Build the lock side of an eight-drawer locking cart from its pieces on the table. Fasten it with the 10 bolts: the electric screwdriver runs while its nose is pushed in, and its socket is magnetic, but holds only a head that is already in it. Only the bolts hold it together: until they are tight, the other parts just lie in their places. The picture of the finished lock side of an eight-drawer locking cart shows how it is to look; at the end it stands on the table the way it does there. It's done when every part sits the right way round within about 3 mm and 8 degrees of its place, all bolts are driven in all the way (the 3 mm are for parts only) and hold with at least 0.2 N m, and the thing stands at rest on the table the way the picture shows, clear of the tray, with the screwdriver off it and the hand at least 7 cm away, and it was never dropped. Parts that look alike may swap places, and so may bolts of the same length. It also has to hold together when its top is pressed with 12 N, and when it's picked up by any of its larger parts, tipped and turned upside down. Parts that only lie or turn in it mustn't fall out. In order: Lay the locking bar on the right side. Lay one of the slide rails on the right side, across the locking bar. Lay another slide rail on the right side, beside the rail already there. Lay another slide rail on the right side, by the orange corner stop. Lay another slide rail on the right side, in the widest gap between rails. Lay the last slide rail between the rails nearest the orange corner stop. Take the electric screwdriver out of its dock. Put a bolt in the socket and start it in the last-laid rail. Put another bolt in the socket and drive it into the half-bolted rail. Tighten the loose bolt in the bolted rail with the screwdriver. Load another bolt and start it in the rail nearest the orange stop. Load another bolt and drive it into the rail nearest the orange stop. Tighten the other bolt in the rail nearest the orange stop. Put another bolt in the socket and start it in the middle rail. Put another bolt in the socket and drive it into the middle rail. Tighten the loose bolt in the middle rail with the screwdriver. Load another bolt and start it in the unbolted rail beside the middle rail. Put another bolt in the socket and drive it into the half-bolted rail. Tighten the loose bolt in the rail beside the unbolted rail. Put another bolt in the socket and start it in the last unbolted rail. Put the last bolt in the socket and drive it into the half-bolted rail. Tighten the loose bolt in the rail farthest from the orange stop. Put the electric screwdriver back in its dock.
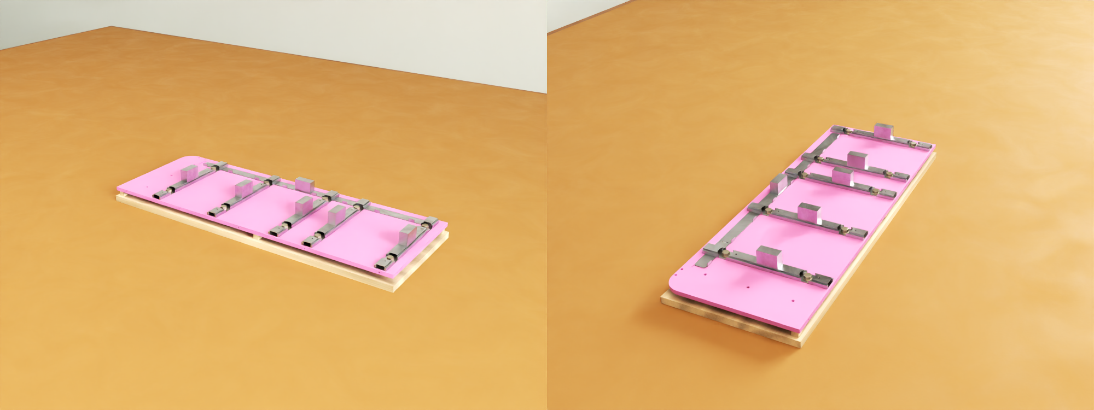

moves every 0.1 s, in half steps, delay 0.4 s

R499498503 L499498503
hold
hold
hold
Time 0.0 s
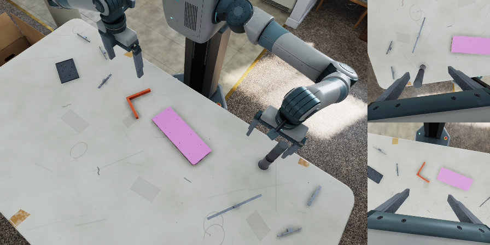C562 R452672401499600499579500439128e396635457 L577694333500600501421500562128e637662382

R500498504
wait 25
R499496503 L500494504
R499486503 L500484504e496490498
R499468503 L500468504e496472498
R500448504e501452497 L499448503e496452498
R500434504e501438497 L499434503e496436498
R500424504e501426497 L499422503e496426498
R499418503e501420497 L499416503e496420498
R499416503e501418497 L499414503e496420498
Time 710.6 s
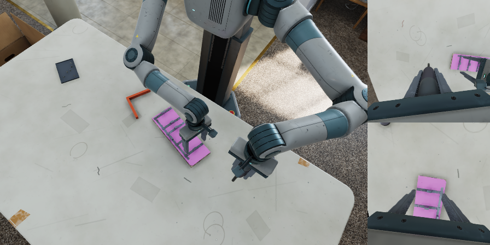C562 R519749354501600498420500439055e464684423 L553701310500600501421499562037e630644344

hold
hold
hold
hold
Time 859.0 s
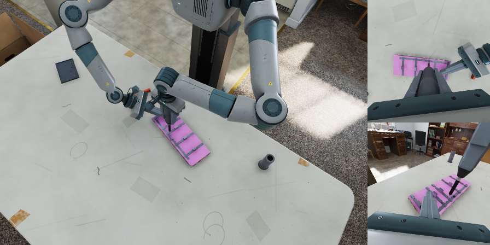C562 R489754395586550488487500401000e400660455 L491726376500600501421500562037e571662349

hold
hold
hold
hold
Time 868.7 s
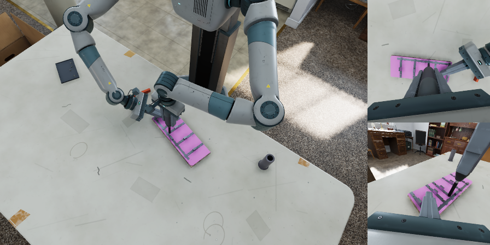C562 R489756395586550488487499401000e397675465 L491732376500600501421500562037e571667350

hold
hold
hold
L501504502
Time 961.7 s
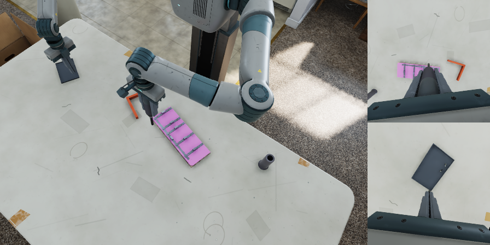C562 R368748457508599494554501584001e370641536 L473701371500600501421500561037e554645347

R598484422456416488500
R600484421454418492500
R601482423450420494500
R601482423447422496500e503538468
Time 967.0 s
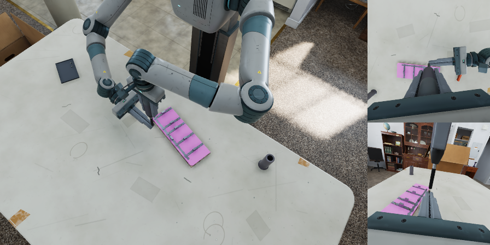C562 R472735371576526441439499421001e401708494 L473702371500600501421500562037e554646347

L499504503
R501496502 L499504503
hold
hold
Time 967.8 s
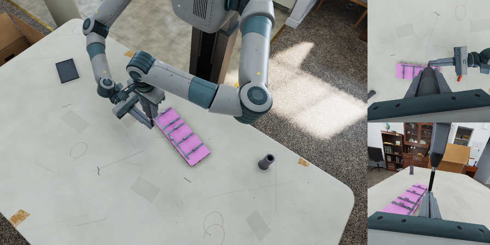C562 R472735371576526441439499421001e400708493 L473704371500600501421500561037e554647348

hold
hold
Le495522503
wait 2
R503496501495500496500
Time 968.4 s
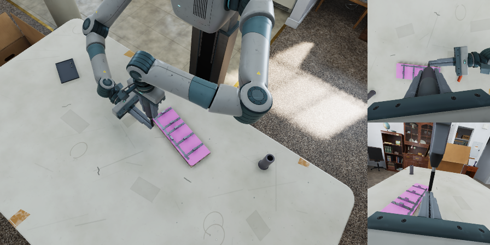C562 R472735371576526441439499421001e400708493 L473704371500600500421500561037e554647348

R503496501492500491500 L501504502
R504496500487500485500
R506494499484500479500 L503506501
R506494499482500476500 L503508501
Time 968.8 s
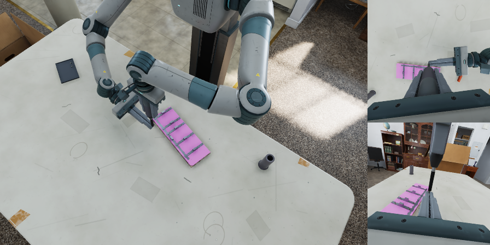C562 R472735371576526441439499421001e401708493 L473704371500600500421500561037e553650348

R504494500482502476500
R504494500484502479500 L502506499
R503494501488502484500
hold
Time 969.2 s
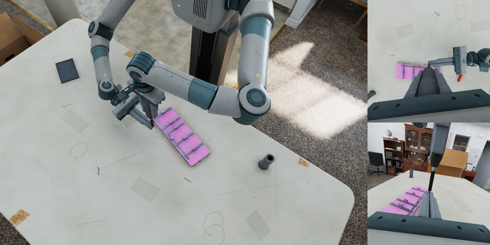C562 R473735371578515440439499421001e407716495 L473705371500600501421500562037e554650348

R502492503494500494500 L501498502
L503494501
hold
L503494501
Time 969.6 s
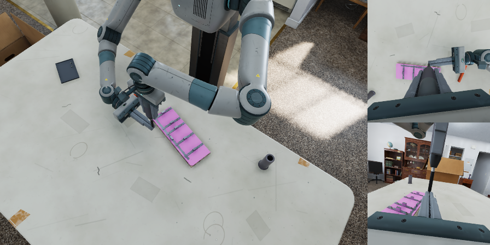C562 R473735370579503438438499421001e414722496 L473705371500600501421500561037e554650348

hold
hold
L501498502
hold
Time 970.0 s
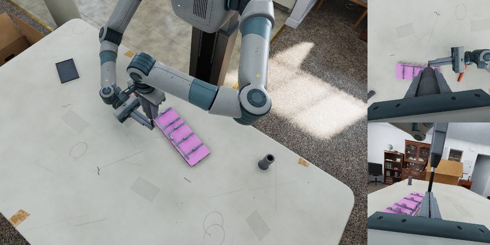C562 R473735370579502438438499421001e415722497 L473704371500600501421499561037e554650348

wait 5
R501498502500500500514
hold
R499500503
hold
hold
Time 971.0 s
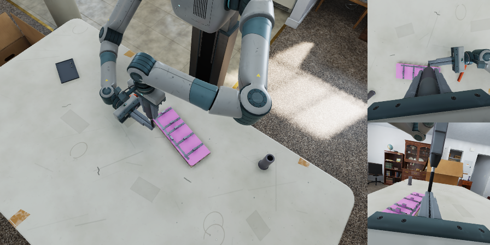C562 R473735370579502438438499421016e415722496 L473705370500600501421499561037e554650348

hold
hold
hold
hold
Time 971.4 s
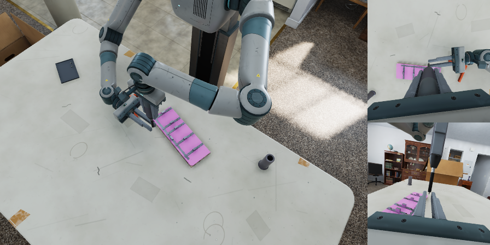C562 R473735371579502438438499421015e415722497 L473705370500600501421500561037e554650348

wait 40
R495498507
R486498512
R476500523 L499488503
R469502530 L499480503
R472504528 L501476502
R485502518501500502484 L507482500
R512506509504498507500 L523498496
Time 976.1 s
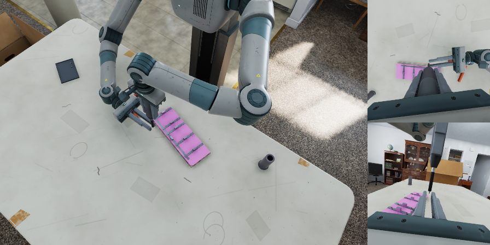C562 R472735372579502438438499421015e414722498 L473705370500600501421500562037e554650348

R539510500510498513500 L541514490
R571518491517500522500 L566534483
R598526485523500528500e458446448 L588546477
R616530484526500533500 L601554472
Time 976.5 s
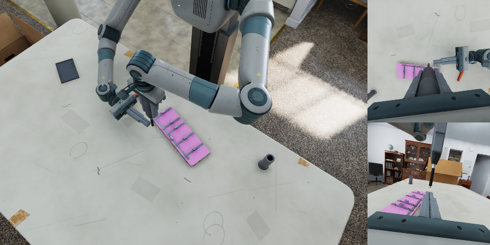C562 R468736375579503438438499421000e412722501 L474702370500600501421500562037e555649347

R621534486527500535500 L605556470
R611530492524500534500 L591550473
R593526497521500529500 L572542481
R576522500519500526500e488394387 L555532487
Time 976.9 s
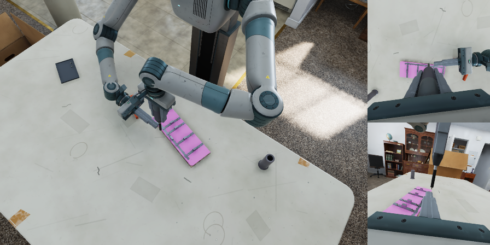C562 R482740373577520440439499421000e407715495 L486709367500600501421499561037e568653347

R563526501516500521500 L537534492
R553534500514500517500e532492447 L523540496
R537542500510500513500 L511542498
R522546501 L503534501
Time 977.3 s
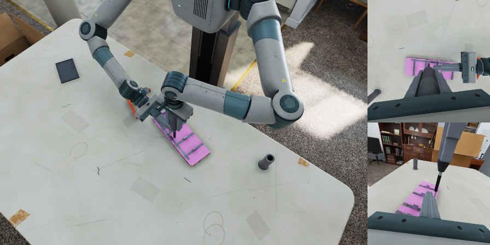C562 R500745371571542444439499421000e401696476 L500718362500600501421499562037e582657348

R508538502 L499522503
R502526503 L499512503
hold
L499500503
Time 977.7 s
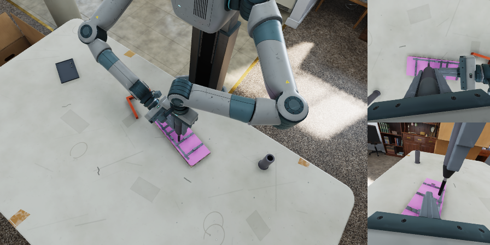C562 R505752370568550447439499421000e405696469 L502725361500600501421499561037e585660348

hold
hold
hold
hold
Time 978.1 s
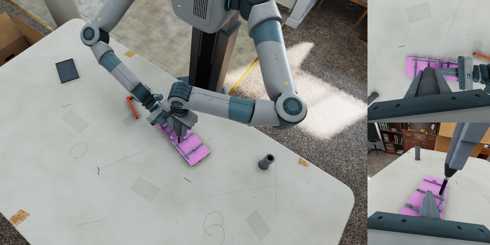C562 R506755370568550447439499421000e407698469 L502727362500600501421499562037e585661349

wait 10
L499496503
hold
hold
hold
L499494503
hold
hold
hold
hold
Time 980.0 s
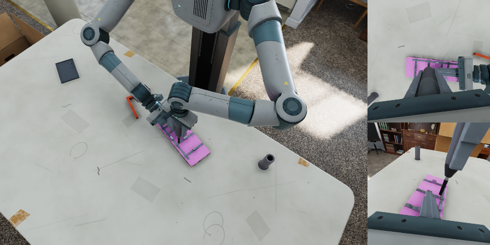C562 R506755370568550447439499421000e407698469 L501727361500600501421499561037e585661349

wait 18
R502498503 L499496503
R500502504 L499498503
R500506504 L499500503
R500510504 L500502504
R500510504 L500502504
R500510504 L500502504
R501512506
R500514507
R499512505 L498498501
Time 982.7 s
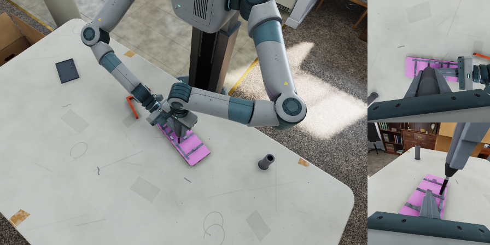C562 R506756371568550447439499421000e407698469 L501728361500600501421499561037e585661349

R499510505 L498500501
L499502503
R498508504 L499502503
L499502503
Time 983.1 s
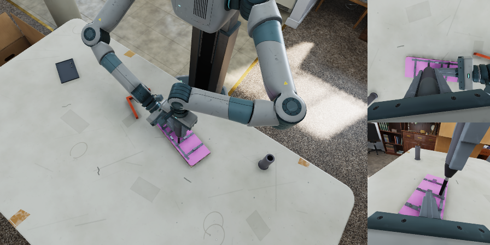C562 R506756371569549446439499421000e407699469 L501728362500600501421499562037e585662349

L499502503
L499502503
R500506504 L500502504
hold
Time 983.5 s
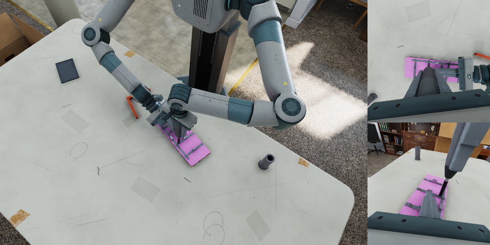C562 R506756371569549446439499421000e407699469 L501730362500600501421499562037e585662349

L499498503
hold
hold
hold
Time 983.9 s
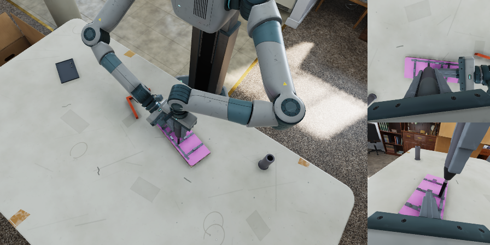C562 R506756371569549446439499421000e407698469 L501731362500600501421500561037e585663349

hold
Re532572544 Le499526505
hold
hold
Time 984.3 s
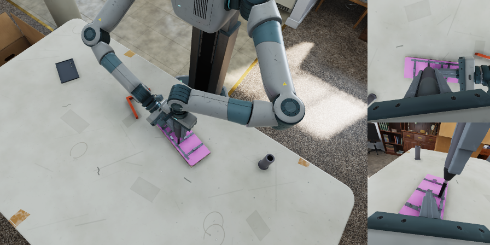C562 R506756371569549446439499421000e407699469 L501731362500600501421500562037e585663349

hold
hold
R498506504
hold
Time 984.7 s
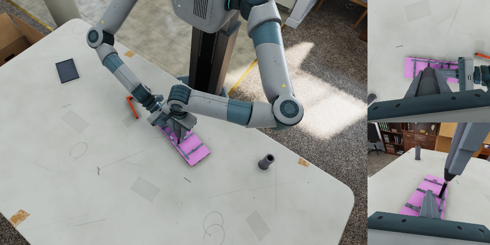C562 R506756371569549446439499421000e411707474 L501731362500600501421500562037e585666350

hold
hold
hold
hold
hold
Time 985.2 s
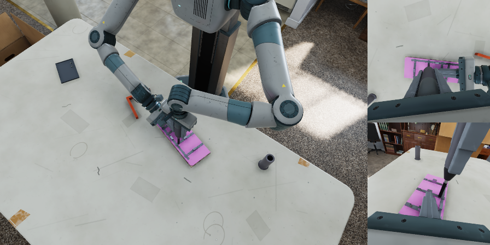C562 R506756371569549446439499421000e411708475 L501731362500600501421500562037e585666350

L499500503
L499502503
hold
L499504503
hold
hold
hold
L501502502
L501504502
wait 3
L499502503
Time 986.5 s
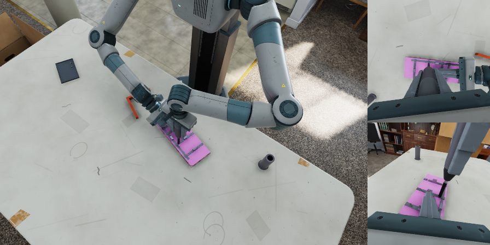C562 R506756371569549446439499421000e411708475 L501731362500600501421500562037e585666350

hold
hold
hold
hold
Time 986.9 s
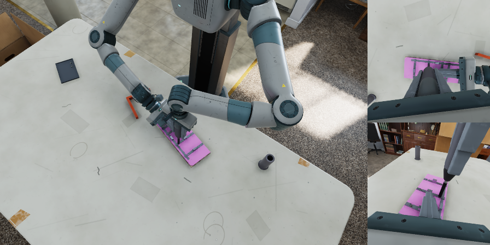C562 R506756371569549446439499421000e411708475 L501731362500600501421500561037e585666350

hold
Le498516504
hold
hold
